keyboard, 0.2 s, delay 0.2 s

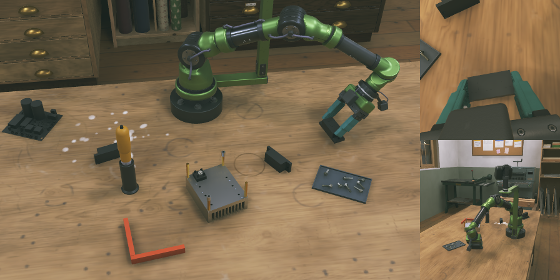R 372 1016 1225, -61 77 -19, -35 -5 94, 63. Camera 1070, 0 66 75, 100 0 0

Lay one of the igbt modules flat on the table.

> f10 s2 k1 j1 x13
